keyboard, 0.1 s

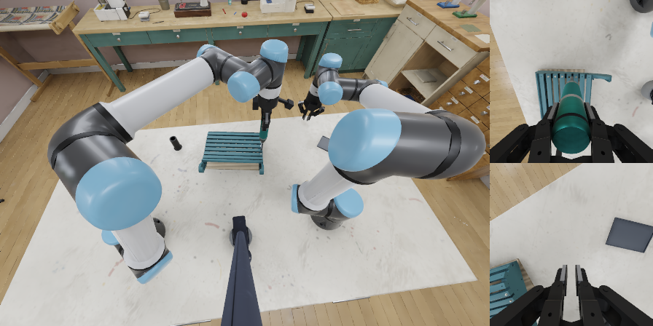R 322 647 652, 0 100 1, 93 1 -36, 12. L 81 535 502, 0 100 1, -3 1 -100, 39. Camera 847, 0 87 50, 100 0 0

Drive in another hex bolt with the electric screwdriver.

L> a1 f1 s5 x10
